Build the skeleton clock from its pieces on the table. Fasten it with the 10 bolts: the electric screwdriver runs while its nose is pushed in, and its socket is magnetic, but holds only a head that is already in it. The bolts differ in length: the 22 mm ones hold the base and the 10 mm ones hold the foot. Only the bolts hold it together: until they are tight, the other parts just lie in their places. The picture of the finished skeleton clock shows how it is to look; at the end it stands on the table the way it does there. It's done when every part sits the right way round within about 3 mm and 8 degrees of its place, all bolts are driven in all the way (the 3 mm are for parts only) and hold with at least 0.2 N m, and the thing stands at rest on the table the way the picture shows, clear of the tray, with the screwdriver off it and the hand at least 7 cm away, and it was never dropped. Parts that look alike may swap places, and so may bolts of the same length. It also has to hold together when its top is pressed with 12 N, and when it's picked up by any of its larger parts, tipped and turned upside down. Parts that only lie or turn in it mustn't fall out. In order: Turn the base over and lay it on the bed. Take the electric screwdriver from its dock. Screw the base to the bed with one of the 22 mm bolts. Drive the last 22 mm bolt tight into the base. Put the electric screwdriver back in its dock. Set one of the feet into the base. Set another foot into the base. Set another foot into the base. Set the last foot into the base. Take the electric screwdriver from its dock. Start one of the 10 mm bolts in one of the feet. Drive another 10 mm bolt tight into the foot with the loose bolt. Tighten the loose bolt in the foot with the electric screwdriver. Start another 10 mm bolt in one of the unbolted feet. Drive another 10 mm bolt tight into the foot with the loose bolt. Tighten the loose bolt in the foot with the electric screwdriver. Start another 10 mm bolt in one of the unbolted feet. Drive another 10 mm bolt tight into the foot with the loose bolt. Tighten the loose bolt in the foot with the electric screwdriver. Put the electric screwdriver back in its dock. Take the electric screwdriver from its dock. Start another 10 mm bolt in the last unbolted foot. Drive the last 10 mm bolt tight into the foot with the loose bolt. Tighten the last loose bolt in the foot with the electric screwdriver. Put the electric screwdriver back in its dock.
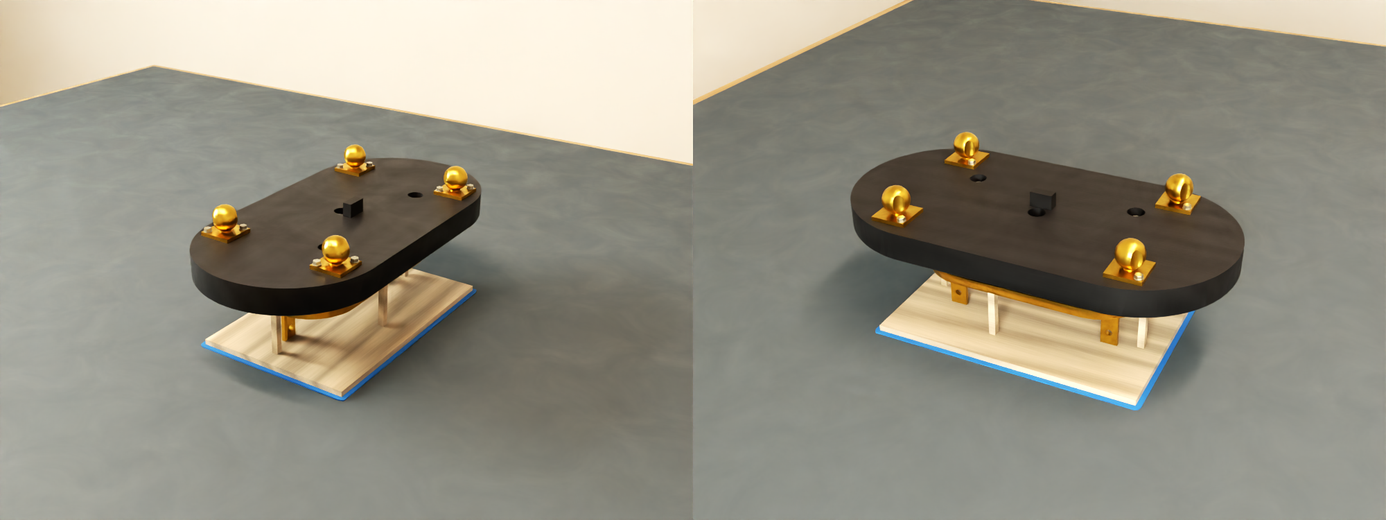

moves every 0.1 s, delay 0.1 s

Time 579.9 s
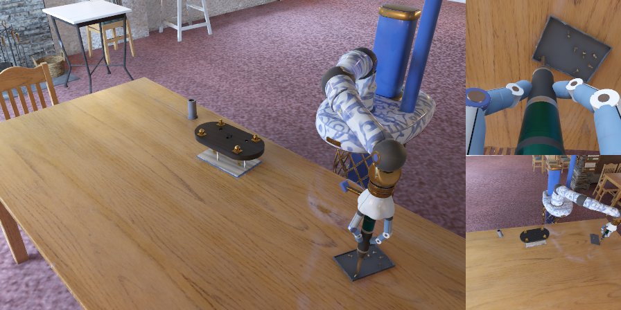C533 R598697458495600504596503529022t500478646i517509645m487507646e580624534

R500500497499499500500t502530483i466478470
R499500496t502529483
R498500496t502529483
R497500497t502529483
R496499497t502529483
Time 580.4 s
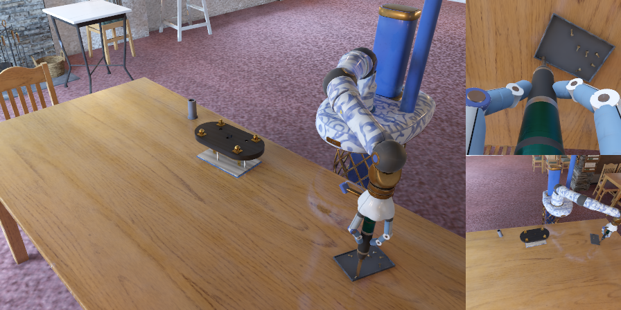C533 R598697457496600503595503530022t500478646i517510645m487507646e582624533

R496499497t502529483i465477470
R497500497t502529483
R498500498t502530483
Rt502530483
Rt502530483
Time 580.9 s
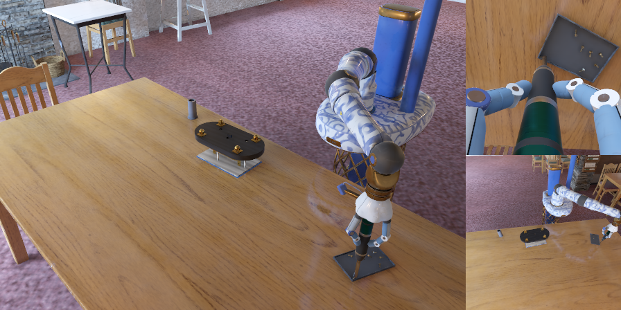C533 R596697455496600503595503530022t500478646i517509645m487507646e583626533

Rt502529483
Rt502529483
Rt502530483
Rt502530483
Rt502530483
Rt502530483
Rt502530483
Rt502530483
Rt502530483
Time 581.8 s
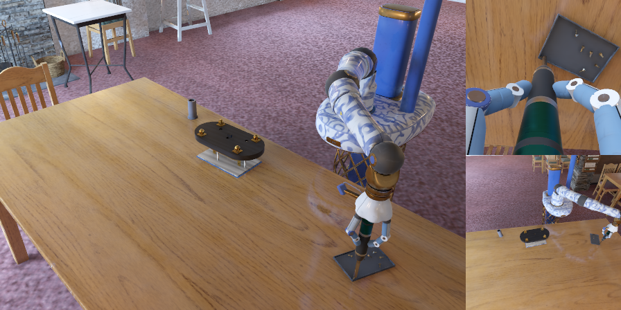C533 R596697455496600503595503530022t500478646i517510645m487507646e583626533

Rt502530483
Rt502530483
Rt502530483
Rt502530483
Rt502530483
Rt502530483
Rt502530483
Rt502530483
Rt502530483
Rt502530483
Rt502530483i466478470
Rt502530483
Rt502530483
Rt502530483
Rt502530483
Rt502530483
Rt502530483
Rt502530483
Rt502530483
Rt502530483
Rt502530483
Rt502530483
Rt502530483
R500498500499499500500t502530483
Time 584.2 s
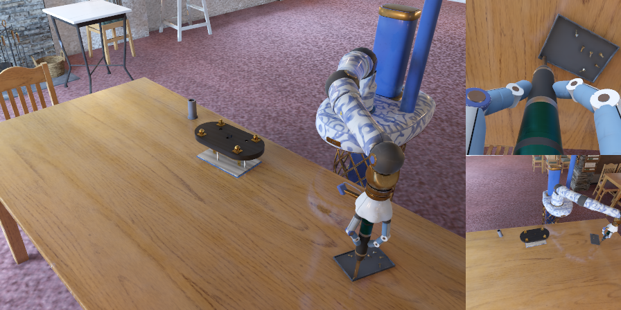C533 R596697455496600503595503530022t500478646i517510645m487507646e583626533

R501496500499499501500t502530483
R503493502498498502500t502530483i465477470
R507492507495496504500t502530483
R511493512491493508500t502530483
R515496517489490511500t502530483e481472517
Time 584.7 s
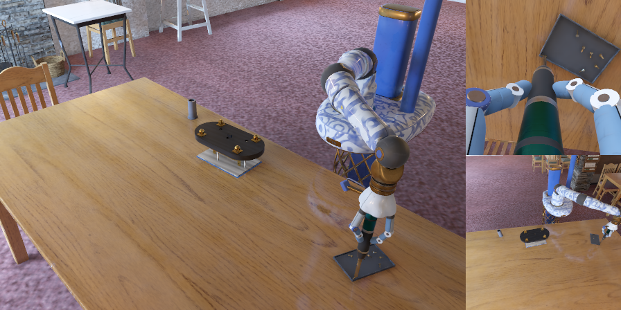C533 R598696457490599497593510534022t500478646i517509645m487507646e580621535

R518499520489489512500t502530483
R519503521489488513500t502530482i465477469
R520506521489488515500t502530483
R520507521489489515500t502530483e510481502
R519509521490489516500t502530483i465477470
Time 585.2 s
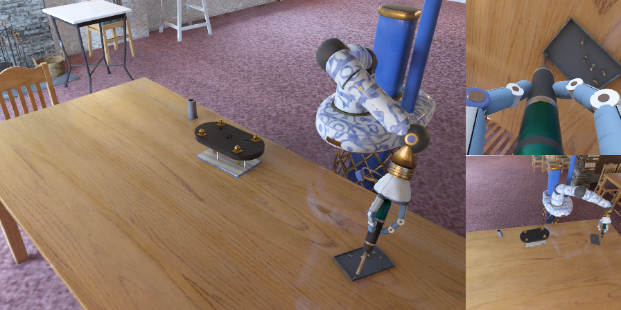C533 R606699467468590471577543547022t500478646i517510645m487507646e576606542

R517512520491489517500t502530483
R516513518491490518500t502530483
R515514517491491518500t502530483e526509484
R515516516492492518500t502530483
R513518514492492519500t502530483
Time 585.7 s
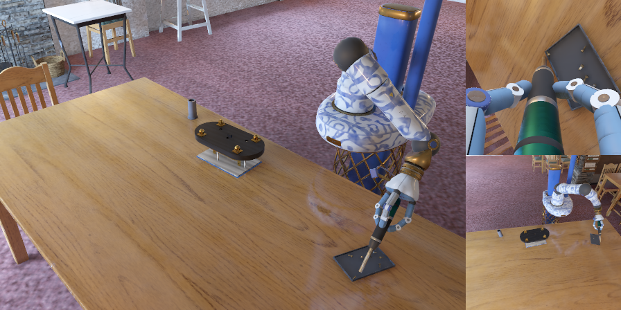C533 R613707477449569448548573549022t500478646i517510645m487507646e587604537

R513519513492493520500t502530483
R512521511493494520500t502530483
R510521509494495519500t502530483e536537485
R507519507494496517500t502530483
R504516506496497512500t502529483
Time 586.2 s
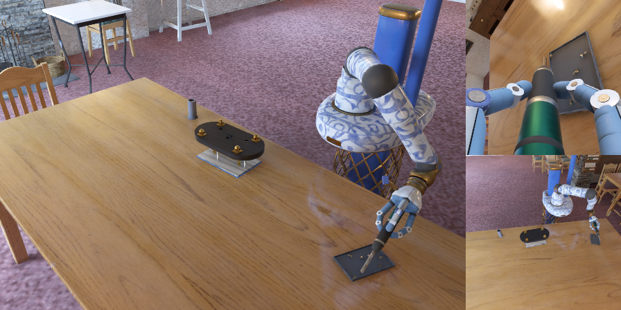C533 R617719481437540434512590542022t500478646i516510645m487507646e607619527

R503511504498498507500t502529483
R501506502499499504500t502529483i466476470
Rt502530483
R500500500t502530483
R500499500t502529483m531483474
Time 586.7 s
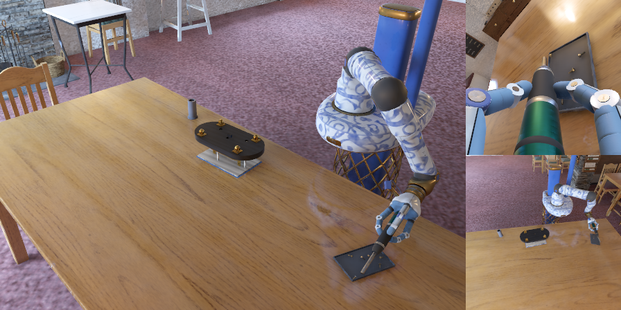C533 R617723482435531431501592540022t500478646i517510645m487507646e614628525

Rt502529483
Rt502529483
Rt502530483
Rt502530483
Rt502530483
Rt502530483
Rt502530483
Rt502530483i467476471
Rt502530483
Rt502530483m531483475
Rt502530483
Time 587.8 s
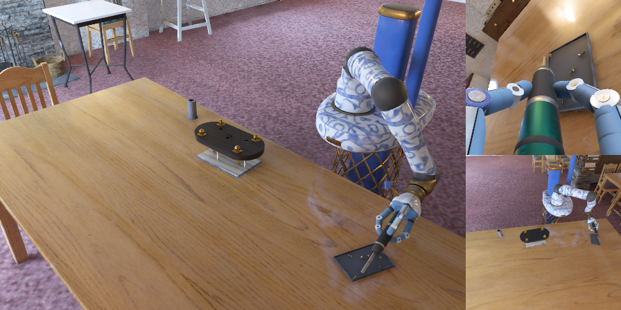C533 R617723482435531431501592540022t500478646i517510645m487508646e614628525

Rt502530483
Rt502530483
Rt502530483i466477471
Rt502530483
Rt502530483
Rt502530483
Rt502530483
Rt502530483
Rt502530483
Rt502530483
R498501502t502530483
R496503504t502530483
R496505504499501500500t502530483
R497507502t502530483
R498506498500501501500t502530483
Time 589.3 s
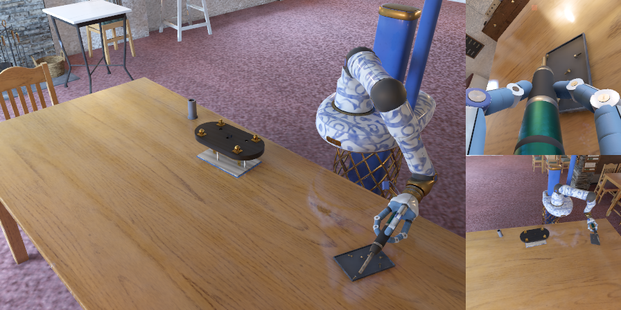C533 R616725483434531431502592539022t500478646i517510645m487508646e614629525

R498504496t502530483
R498501496t502530483
R497500497t502530483
R497500498t502530483
R497499498501499500500t502530483
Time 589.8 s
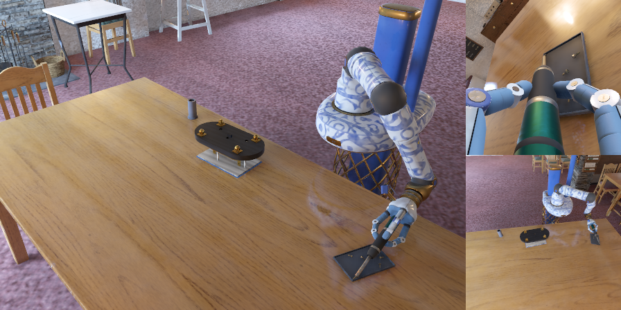C533 R615727482433530432501592539022t500478646i517510645m487508646e614631525

R496499498504497504500t502530483e497498500
R496500498508495509500t502530483
R497501499514492515500t502530483
R497500499519489521500t502530483
R497500500521488524500t502530483e511492501
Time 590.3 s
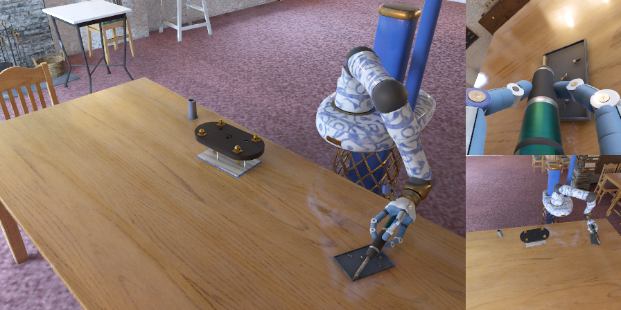C533 R613726482435530431486585550022t500478646i517510645m487508646e616629525

R497500500521488524500t502530483
R496500499521488524500t502530483i467476471
R497500499522487524500t502530483
R497499499522487524500t502530483e511491502
R496498499522487525500t502530483
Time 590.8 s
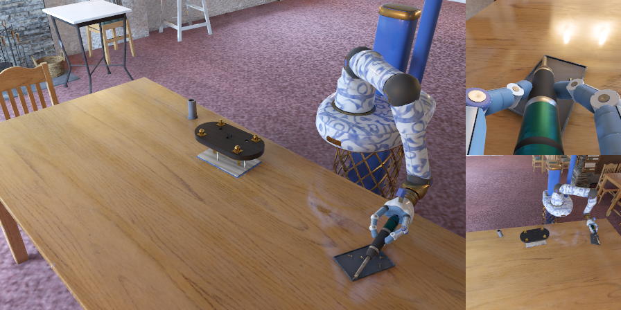C533 R610724484438530428442543569022t500478646i517510645m487508646e624625526

R497498499523487525500t502530483
R497498500521488523500t502530483e510491503
R497498500517490519500t502530483i466476470
R497498499512492514500t502530483
R498499499507496508500t502530483i466476469
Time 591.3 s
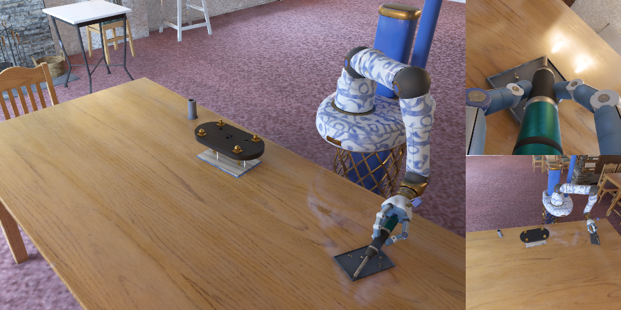C533 R608720483440533427420487559022t500478646i516510645m487507646e630620527

Rt502530483i466475469m531484475
Rt502529483
Rt502529483i467476470
Rt502529483
Rt502529483
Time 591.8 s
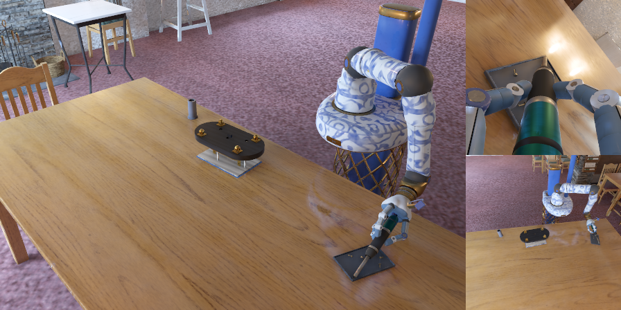C533 R608719483441534427420478555022t500478646i517510645m487507646e631620528

Rt502530483i466476470
Rt502530483
R499499499t502529483
R500499500t502529483i467476470
R502498502t502529483i466476470
R504497506t502530483
R505496509t502530483
R504496509t502529483
R502497508t502529483
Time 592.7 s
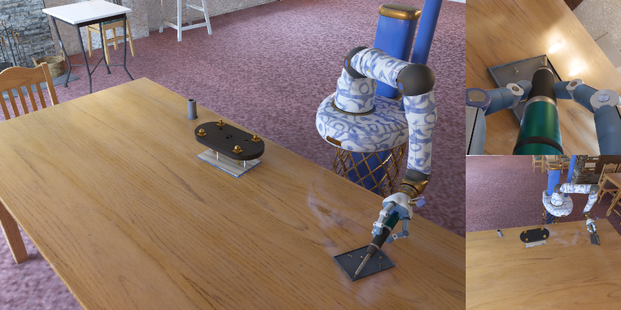C533 R610718485441533427419478555022t500478646i517510645m487507646e632619528

Rt502529483
Rt502530483
R500499500t502530483
Rt502529483
Rt502529483
Rt502529483
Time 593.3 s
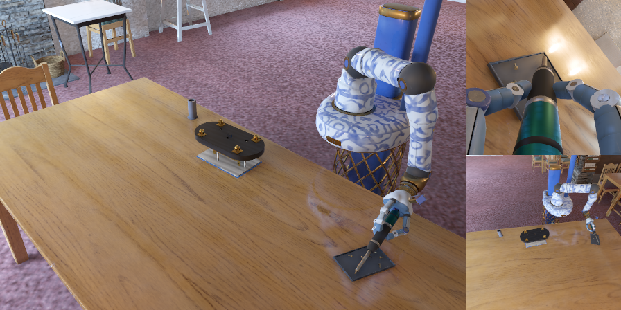C533 R610718487441533427420478555022t500478646i517510645m487507646e633618528

Rt502530483
Rt502530483
Rt502529483
Rt502529483
Rt502529483
Rt502530483
Rt502530483i466475470
Rt502530483
Rt502529483i467476470
Rt502529483i467476471
Rt502529483i467476470
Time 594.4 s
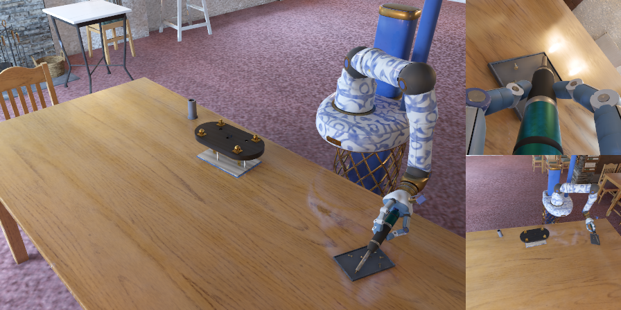C533 R610718487441533427420478555022t500478646i517509645m487507646e633618528

Rt502530483i466476470
Rt502530483
Rt502529483
Rt502529483
Rt502529483
Rt502530483
Rt502530483
Rt502529483
Rt502529483i467476471
Rt502529483
Rt502530483i466476470
Rt502530483
Rt502529483
Rt502529483i467476471
Rt502529483
Rt502530483i466476470
Rt502530483
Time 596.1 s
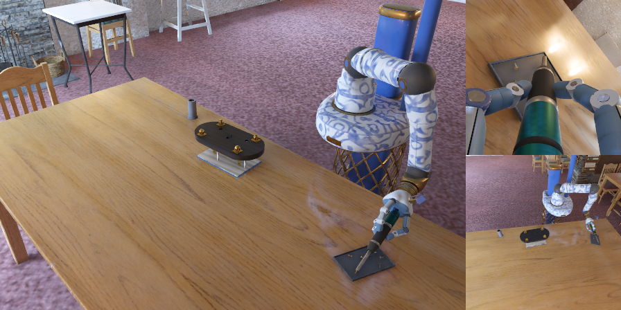C533 R610718487441533427420478555022t500478646i517509645m487507646e633618528

R499497501499500499500t502530483
R497493501499501497500t502529483i467476471
R489488501497503492500t502529483e482485501
R480483502495506487500t502529483
R469478502493510480500t502530483i466476470
R462475503491513474500t502530483
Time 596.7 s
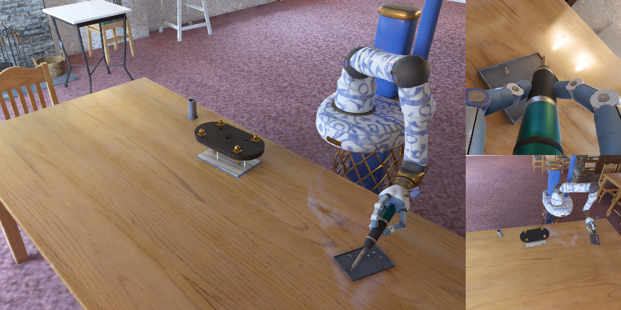C533 R605714488441537428420490560022t500478646i517509645m487507646e626611529

R458474505490515472500t502530483
R457475507490517472500t502529483i467476471
R458476508490518472500t502530483e450463532
R458476509491519473500t502530482
R457475511491521474500t502530482
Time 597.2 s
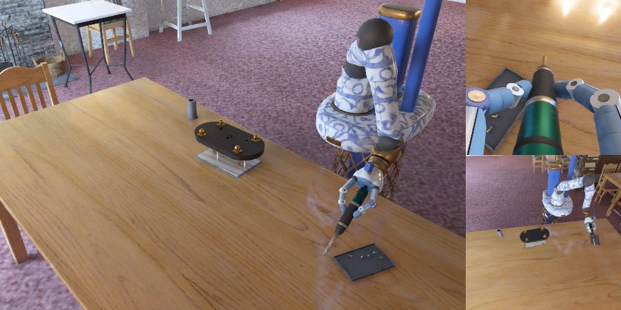C533 R585704492445554436449539577022t500478646i517509645m487508646e599589541

R458476512492522474500t502530482
R459477514493522475500t502530482i467476472
R461478516493523476500t502530482
R462478518494524477500t502530482
R464478519495524478500t502530482
